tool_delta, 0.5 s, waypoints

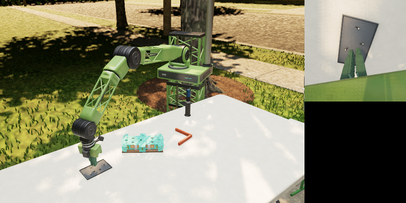R -328 850 1081, 7 99 9, 92 -3 -39, 6. Base. Camera 1641, -1 41 91, 100 2 0

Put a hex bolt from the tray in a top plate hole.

R643613475484564520494 B500500500
